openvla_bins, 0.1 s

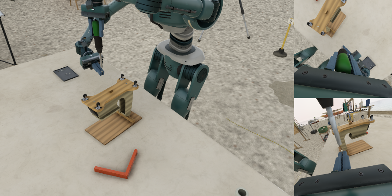R -226 -127 1253, 58 67 -46, -80 36 -49, 2. L -221 -285 1121, -3 87 48, -95 -18 26, 34. Base. Camera 800, 0 -80 -60

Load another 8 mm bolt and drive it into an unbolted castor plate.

128 125 126 128 128 128 1 128 128 128 128 128 128 0 128 128 128
